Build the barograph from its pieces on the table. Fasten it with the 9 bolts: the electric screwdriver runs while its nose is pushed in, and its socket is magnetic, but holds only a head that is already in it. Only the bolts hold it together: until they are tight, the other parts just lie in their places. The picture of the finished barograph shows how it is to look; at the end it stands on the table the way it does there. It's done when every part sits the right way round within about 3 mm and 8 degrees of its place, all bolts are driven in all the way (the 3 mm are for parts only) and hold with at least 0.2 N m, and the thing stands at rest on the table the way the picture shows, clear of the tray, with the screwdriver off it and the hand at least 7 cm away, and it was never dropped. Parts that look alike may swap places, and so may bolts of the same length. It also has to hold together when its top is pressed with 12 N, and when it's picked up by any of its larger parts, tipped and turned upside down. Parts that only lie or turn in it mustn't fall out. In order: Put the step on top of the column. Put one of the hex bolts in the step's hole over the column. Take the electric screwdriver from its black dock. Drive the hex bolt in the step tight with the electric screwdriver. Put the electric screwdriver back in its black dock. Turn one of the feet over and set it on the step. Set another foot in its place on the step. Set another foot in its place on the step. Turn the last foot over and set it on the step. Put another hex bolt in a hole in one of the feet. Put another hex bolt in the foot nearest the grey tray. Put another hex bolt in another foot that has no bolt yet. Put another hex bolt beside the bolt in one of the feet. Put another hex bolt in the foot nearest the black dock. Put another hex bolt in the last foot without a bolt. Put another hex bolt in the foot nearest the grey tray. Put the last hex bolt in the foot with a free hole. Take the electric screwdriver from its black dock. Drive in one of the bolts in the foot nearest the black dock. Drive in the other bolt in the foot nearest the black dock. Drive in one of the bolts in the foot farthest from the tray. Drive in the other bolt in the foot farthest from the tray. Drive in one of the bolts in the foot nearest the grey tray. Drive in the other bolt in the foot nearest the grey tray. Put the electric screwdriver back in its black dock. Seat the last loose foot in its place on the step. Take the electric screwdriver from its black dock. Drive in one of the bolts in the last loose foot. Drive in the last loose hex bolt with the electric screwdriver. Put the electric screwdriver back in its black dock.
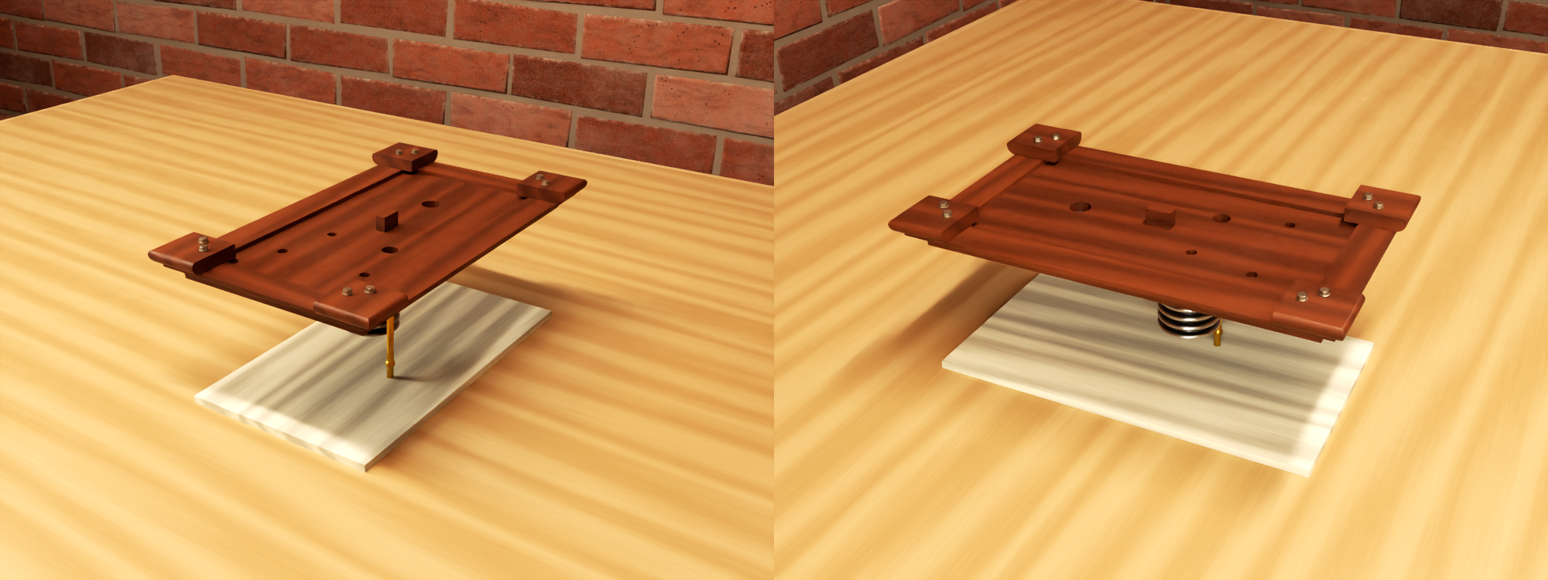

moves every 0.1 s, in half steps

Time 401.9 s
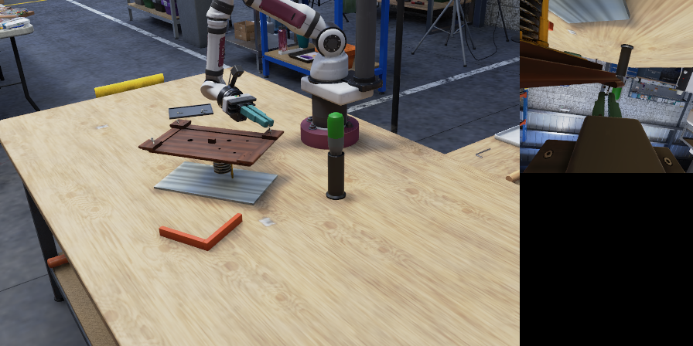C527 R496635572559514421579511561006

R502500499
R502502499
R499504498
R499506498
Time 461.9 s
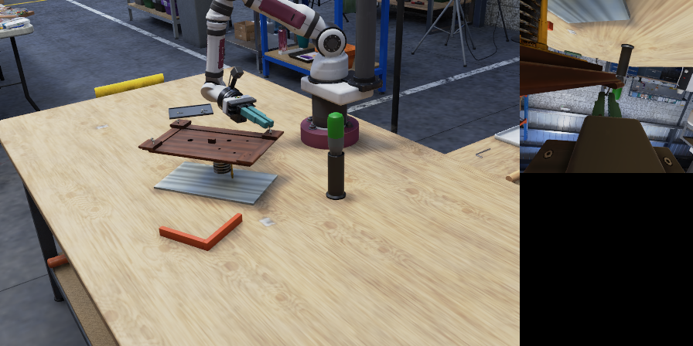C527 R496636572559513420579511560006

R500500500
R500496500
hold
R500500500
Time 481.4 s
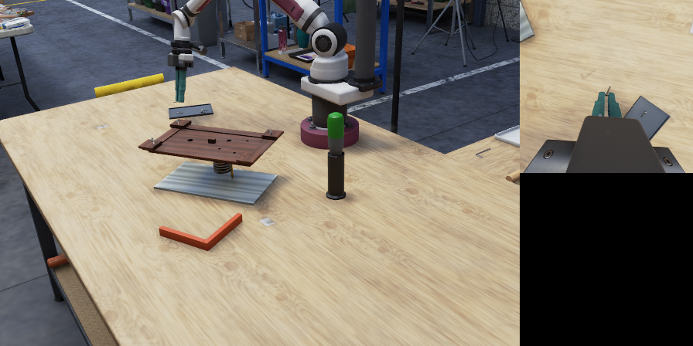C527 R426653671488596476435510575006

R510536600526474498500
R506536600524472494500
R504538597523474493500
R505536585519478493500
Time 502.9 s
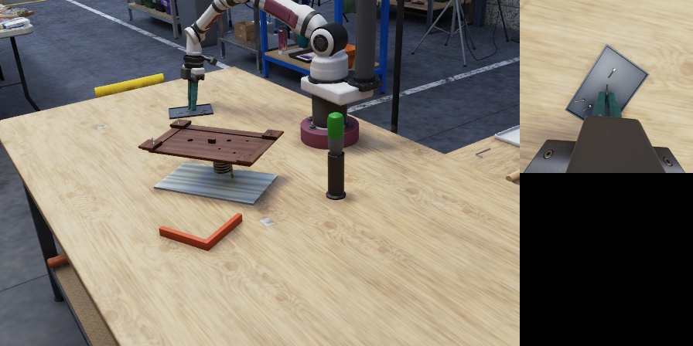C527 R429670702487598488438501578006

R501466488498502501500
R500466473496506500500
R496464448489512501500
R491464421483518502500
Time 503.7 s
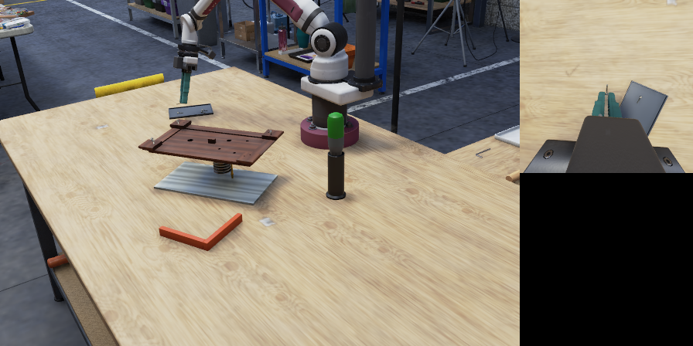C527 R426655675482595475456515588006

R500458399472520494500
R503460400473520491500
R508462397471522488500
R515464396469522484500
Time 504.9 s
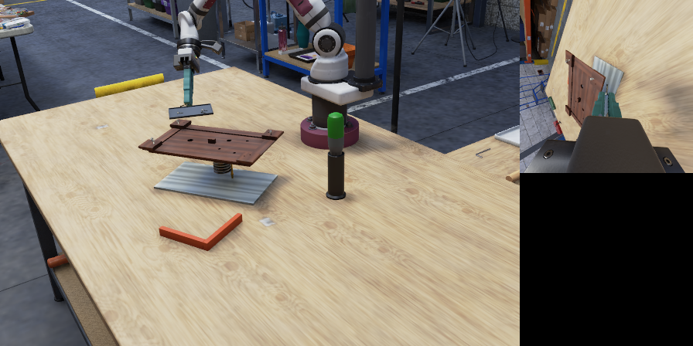C527 R443634610499573432518567572006

R567490412478514453500
R572492416481512449500
R578494424483510444500
R586496432487506439500
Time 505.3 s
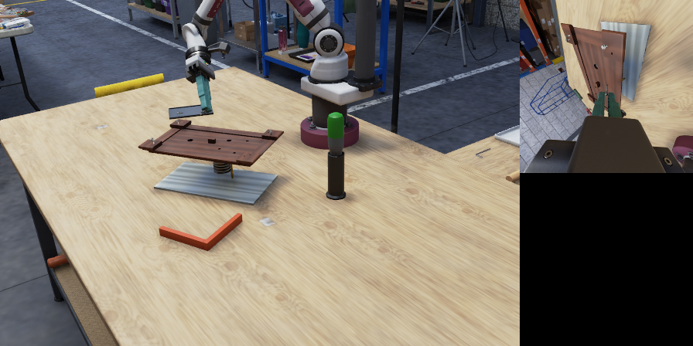C527 R458632591517560422549564559006

R594496439492504437500
R600496445498502434500
R601496451500500430500
R600494458507496429500
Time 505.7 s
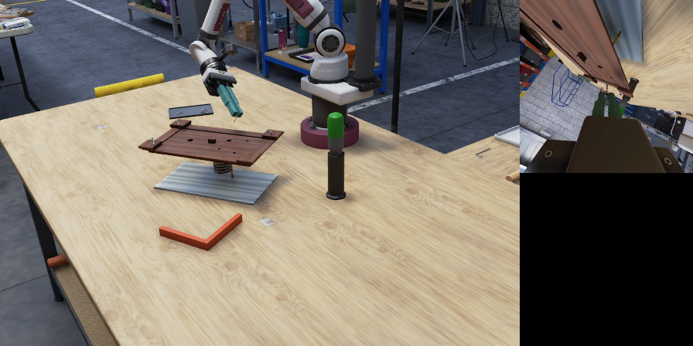C527 R479631579540544420575534556006

R590494465510494436500
R577496470510494445500
R551508481509496464500
R525520492504496482500
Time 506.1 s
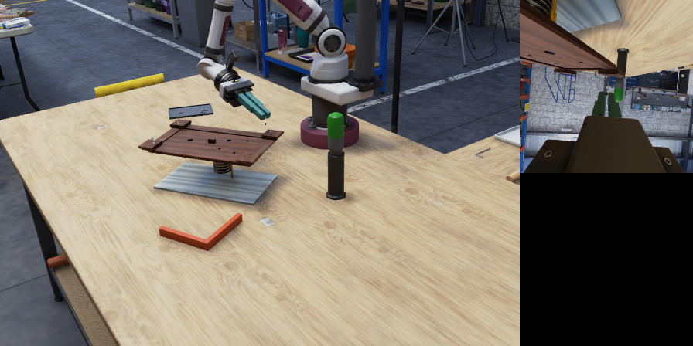C527 R495631572558531424580499560006

R508518498
R503508501
hold
hold
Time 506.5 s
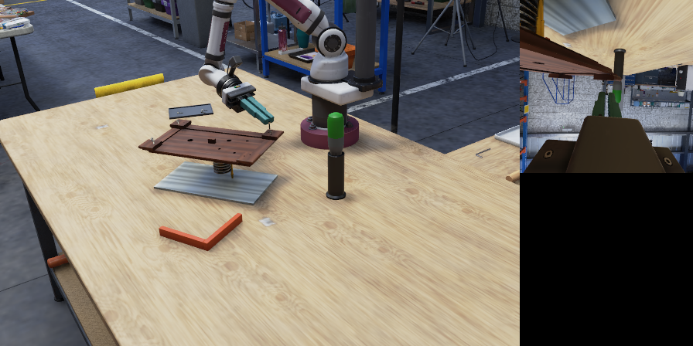C527 R496633572559529425579497561006

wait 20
R499502498
R496504497
R496504497
R496504497
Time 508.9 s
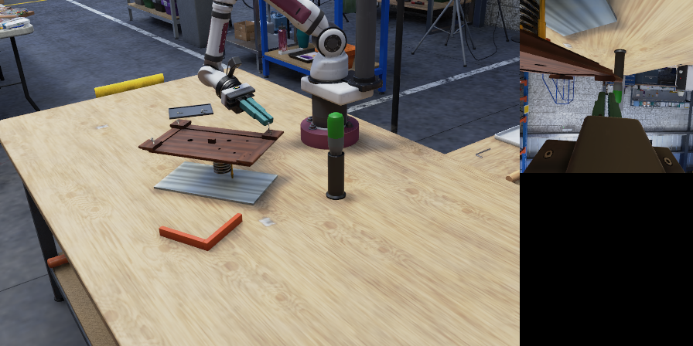C527 R496634572560529425579497561006

R497504499
R499504498
R502504499
R502506499
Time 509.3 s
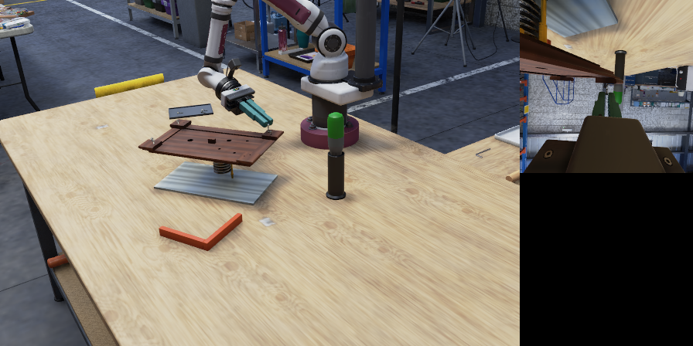C527 R495635571559529425579497561006

R500506500
R498506501
hold
R500502500
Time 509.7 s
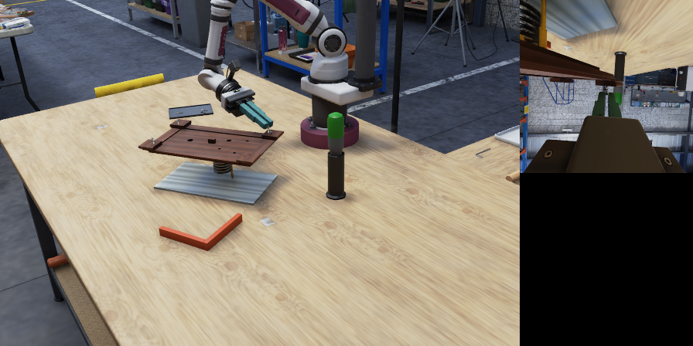C527 R495636571559529425579497561006

hold
hold
hold
hold
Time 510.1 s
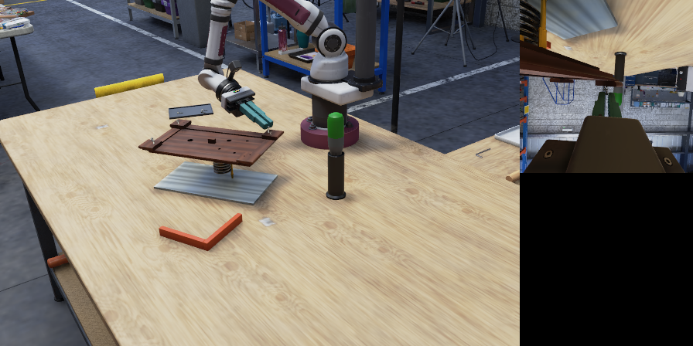C527 R495636571559529425579497561006

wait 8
R500504500
R500508500
R500508500
hold
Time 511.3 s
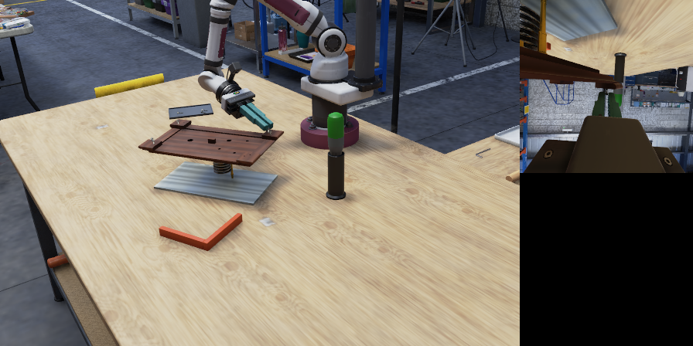C527 R495637571559529425579497561006

R501502502500500500515
R501500502500500500506
R500500500
hold
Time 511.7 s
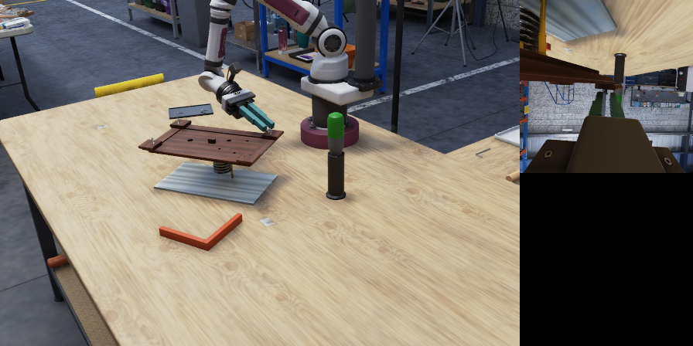C527 R496638572559529425579497561020

hold
hold
hold
hold
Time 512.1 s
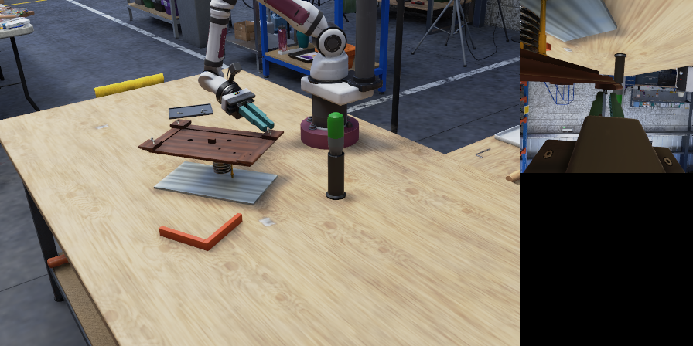C527 R495638572559529425579497561012

hold
hold
hold
hold
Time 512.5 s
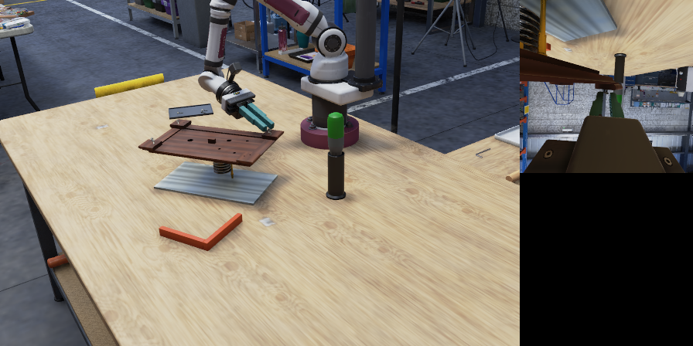C527 R496638572559529425579497561012

hold
hold
hold
hold
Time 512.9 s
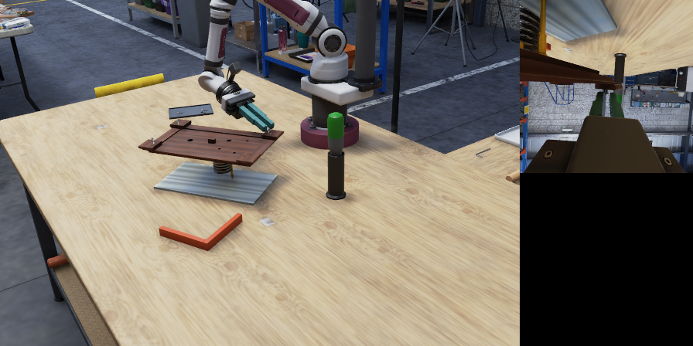C527 R496638572559529425579497561012

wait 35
R497490504
R494476505
R484472508504504500500
R469476514509510500500
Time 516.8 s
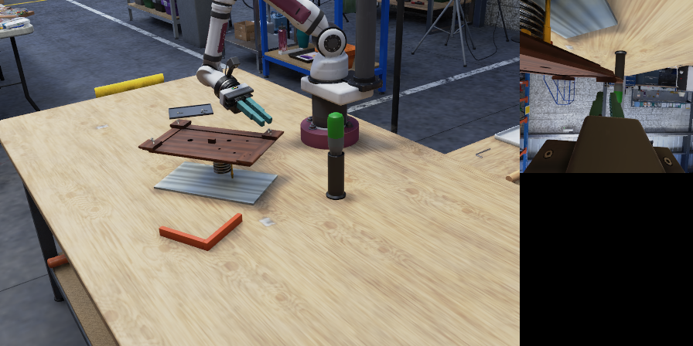C527 R494634573558531425580496560012

R444486522519518502500
R419498530528528502500
R404506533532534502500
R397510536534538501504
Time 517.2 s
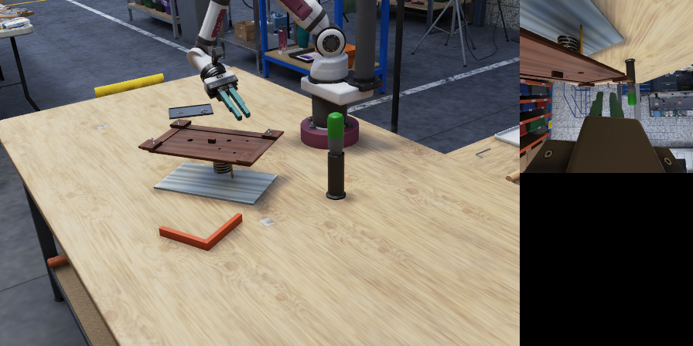C527 R478632579544545422589487543012

R400508542536538500500
R405504551536538500500
R411504559535538498500
R417506567532538497500
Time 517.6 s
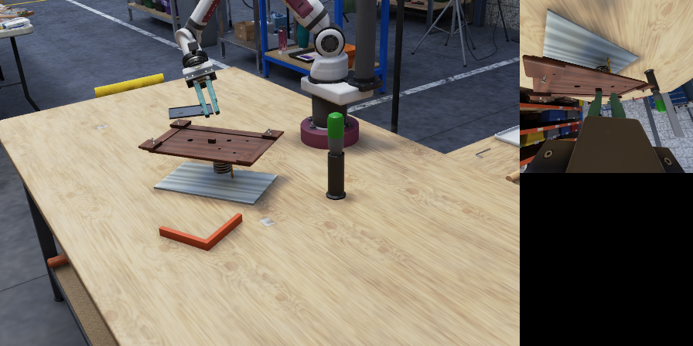C527 R457634590524564427597478512016

R422508571531538495500
R424510575531538495500
R426512580531538495503
R432514586529538494500
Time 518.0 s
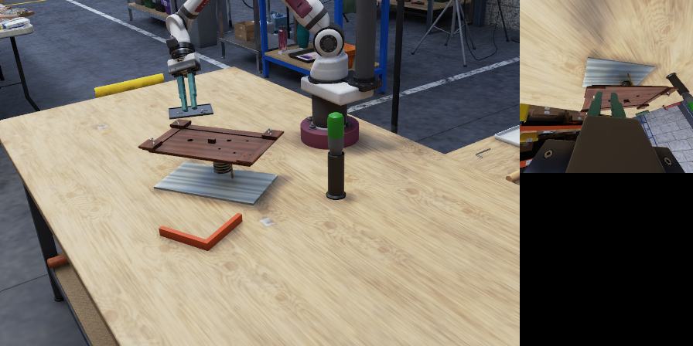C527 R443635604510577437595474484016

R438518590528538493500
R441522592528536493500
R448526592528536493503
R452530592526536494503
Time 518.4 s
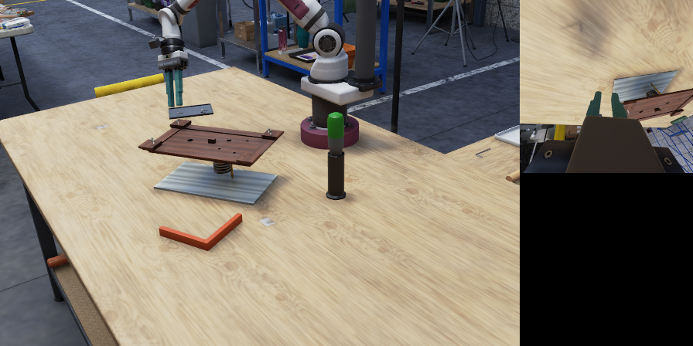C527 R430639623501588452585474454019

R459532595525534492495
R464532601524534490500
R468534601524534490500
R475534600525532492500
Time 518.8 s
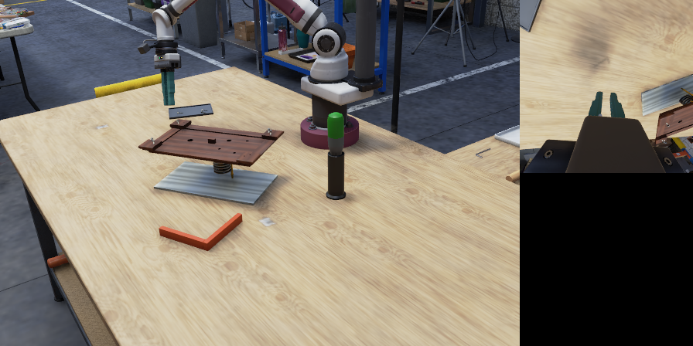C527 R421646647498595470566479428014

R483534598522532491500
R489536598522532491500
R493540598522530491500
R493540598521530489500
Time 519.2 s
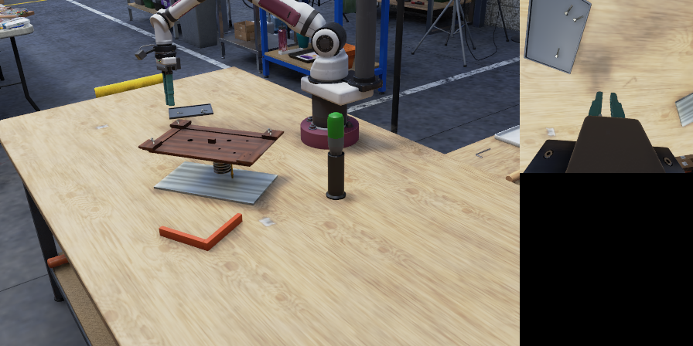C527 R418654668500599485546486412014

R495538601520530490500
R496536603520530490500
R495536592518526491500
R495534574516522492500
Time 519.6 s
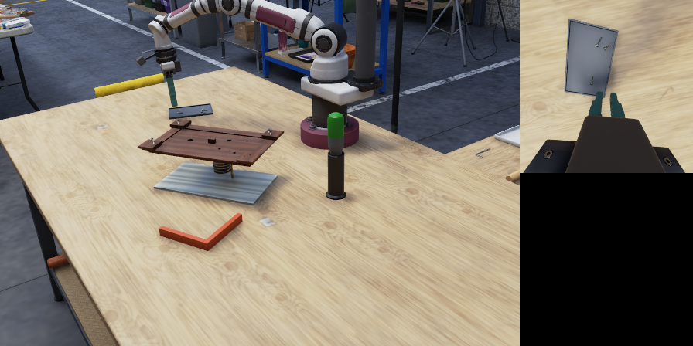C527 R417661687506600495527494404014

R496534549512514496500
R498536523506506499500
R497526508
hold
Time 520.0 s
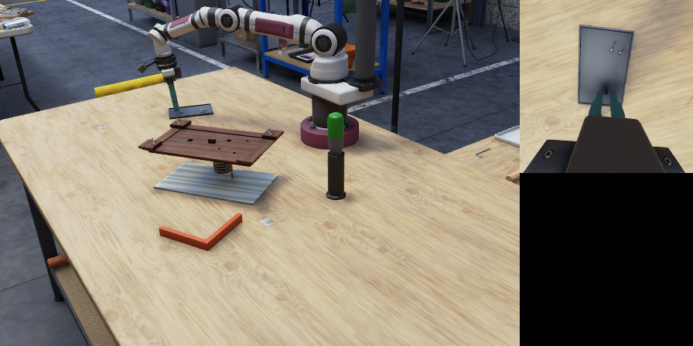C527 R417668696509600501518499402014

hold
hold
hold
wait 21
R500502500500502500500
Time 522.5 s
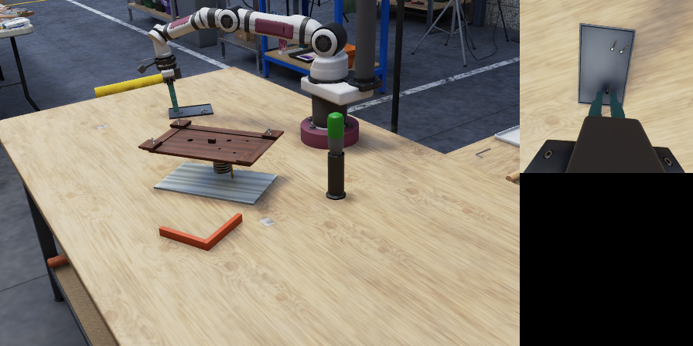C527 R417668696508600501518500402014

R499506498500506500500
R498508496500508500500
R498510496
R499510498500502500500
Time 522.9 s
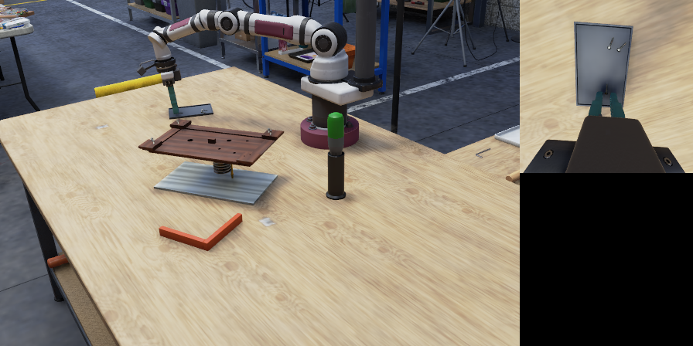C527 R416670696509600501514500401014

R500510500
R500508500
hold
hold
R500502500500500500486
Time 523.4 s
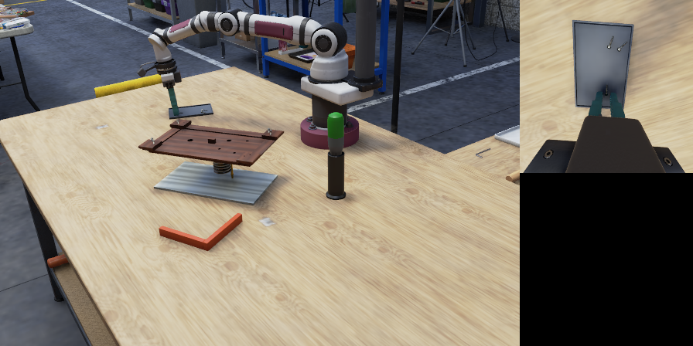C527 R416671696508600501514500401014

hold
hold
hold
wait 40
R500498500
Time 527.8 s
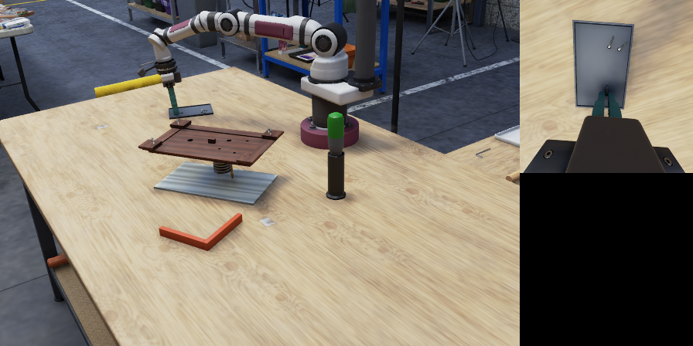C527 R416671696508600501514500401006

R500484500
R499472498
R498468483496494502500
R496468462492488502500
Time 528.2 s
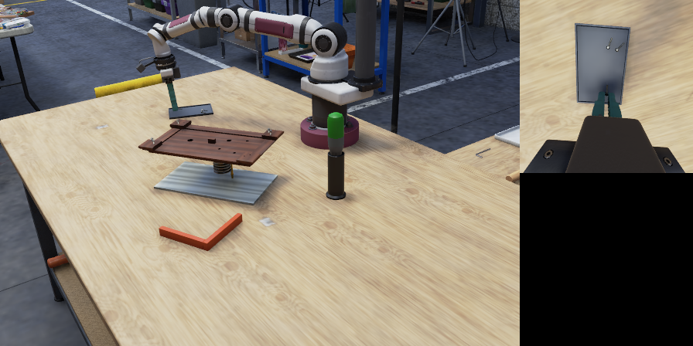C527 R416667694508600500516499401006

R491464437488478504500
R487462417483470506500
R484460403479468506500
R486458397479466506500
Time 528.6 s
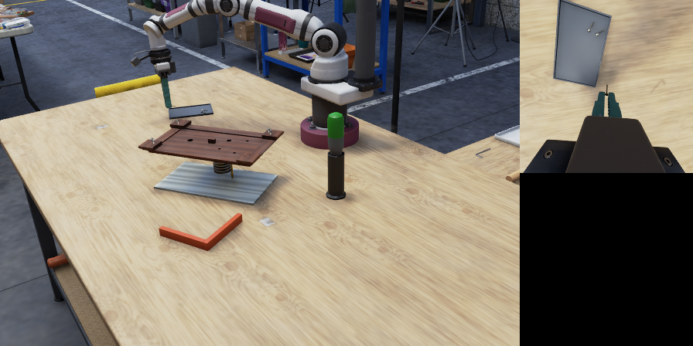C527 R413658677504599491535490407006

R488462396479466506500
R490464395476466506500
R493464394476464506500
R496464394477464507500
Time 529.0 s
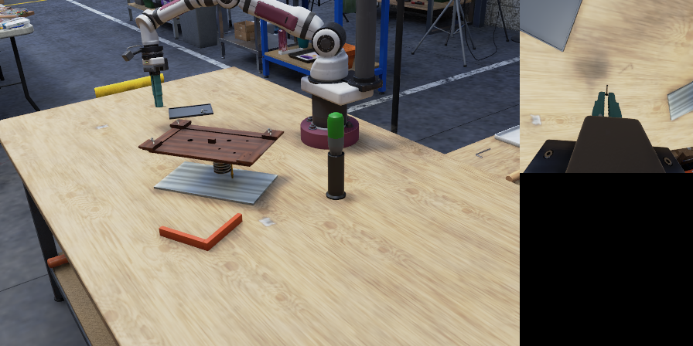C527 R411650655503597476559479422006

R502468394476466506500
R507470394474464506500
R513470393473464505500
R518470394473464505500
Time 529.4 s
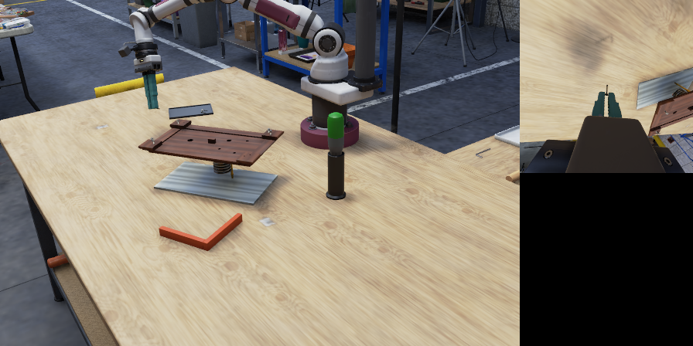C527 R412643632507592461578471444006

R523470394473464505500
R527472394475464504500
R532478396473464505500
R539480400472464503500
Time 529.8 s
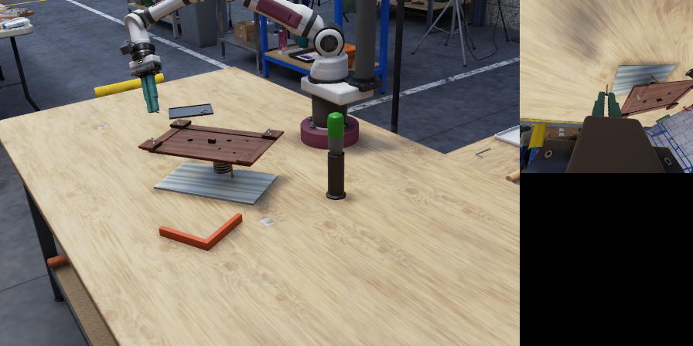C527 R418637609515584448590467473006

R546482400472462503500
R550486400471462504500
R555488405470464502500
R558490410469464500500
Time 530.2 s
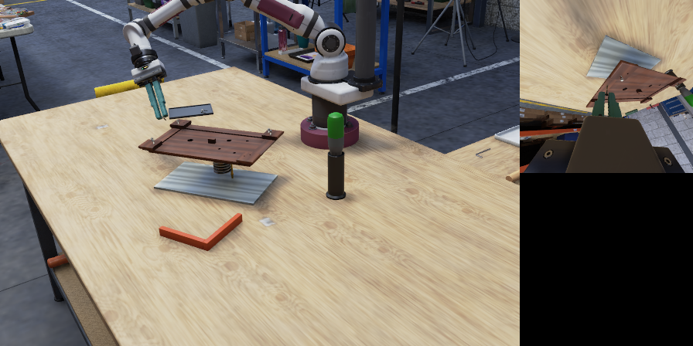C527 R427634590527575439595467502006

R559494412469464500500
R561496413470464499500
R569498416470464497500
R576496421468464498500
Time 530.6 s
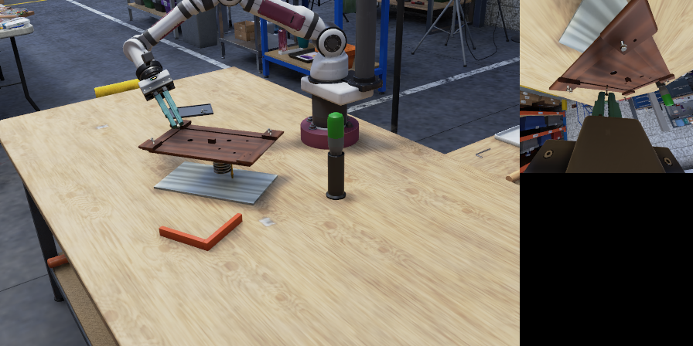C527 R440633571544561434590472533006

R581494430467466497500
R584490435468466494500
R586490439468466494500
R585490441468466494500
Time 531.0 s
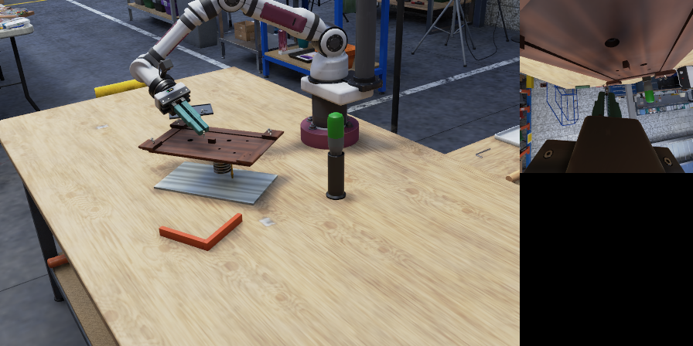C527 R457631556562545435577482561006

R588494444467468492500
R589496446468470489500
R578498454473474491500
R558500464480480492500
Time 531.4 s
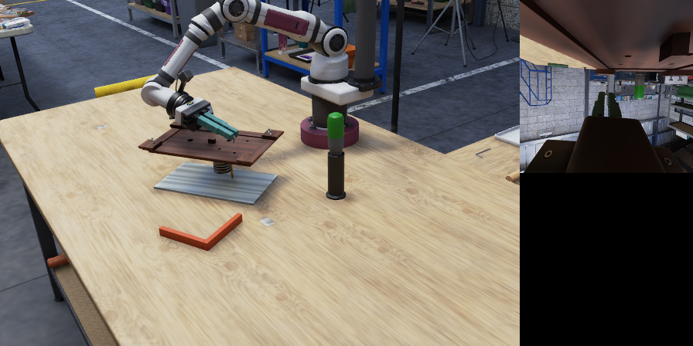C527 R478630543579525444559496581006

R534512478488488495500
R513522491
R504516498497500499500
hold
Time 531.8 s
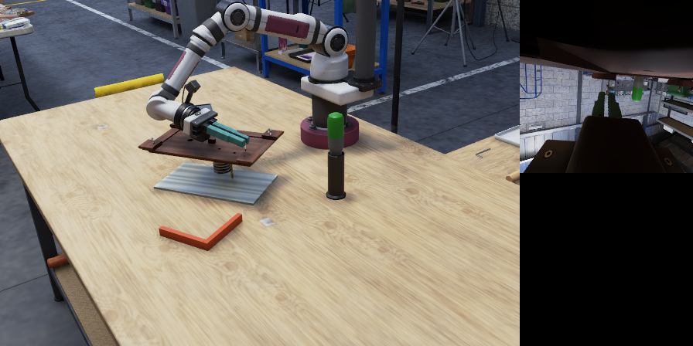C527 R482633540582520447554499584006

hold
hold
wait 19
R499502498
R497502495
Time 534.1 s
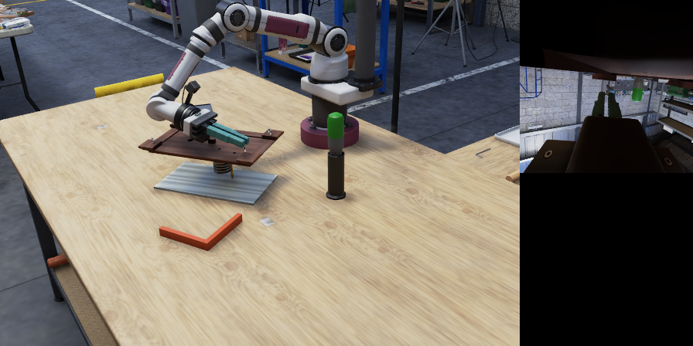C527 R482633540582520447554499584006

R496504493
R497504495
R498504496
R499504498
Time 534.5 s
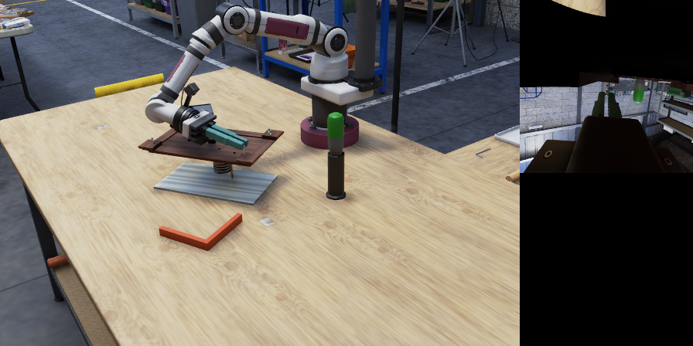C527 R482634539582520447554499584006

R499504498
R500506500
R500506500
R499506503
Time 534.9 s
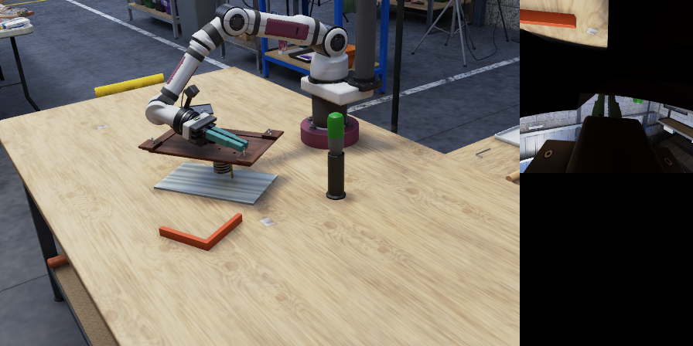C527 R482635539582520447554499584006

R499506503
hold
R500504500
hold
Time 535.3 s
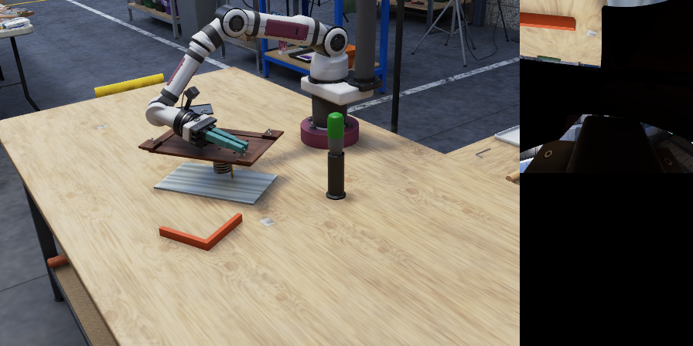C527 R481636539582520447554499584006

hold
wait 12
R500506500
R500508500
hold
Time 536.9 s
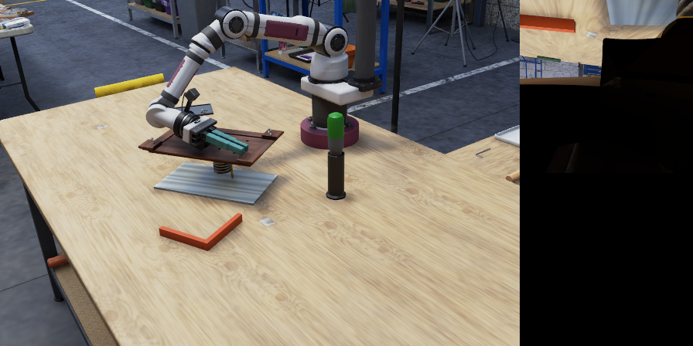C527 R481637539582520447554500584006

R500502500500500500514
R500500500500500500506
R500500500
hold
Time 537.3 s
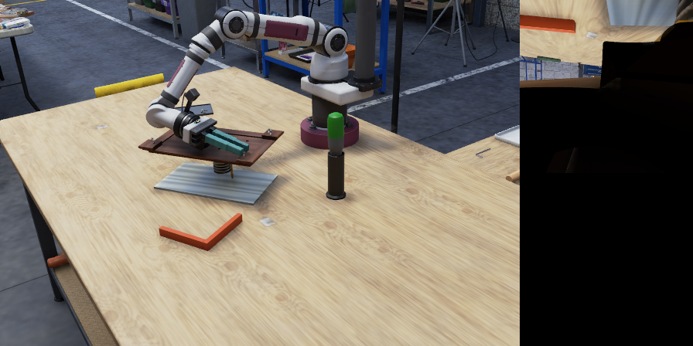C527 R481637539582520447554500584012

hold
hold
hold
hold
